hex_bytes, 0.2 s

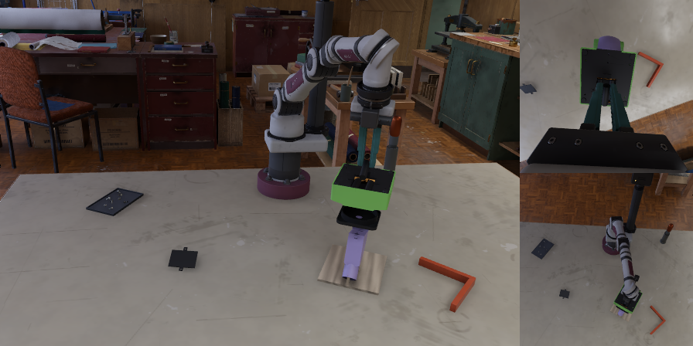R 240 382 952, 6 98 17, 94 0 -34, 13. Camera 674, 1 40 92, 100 -3 0

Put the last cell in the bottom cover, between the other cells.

7EA7FE8387E77E37F9E99
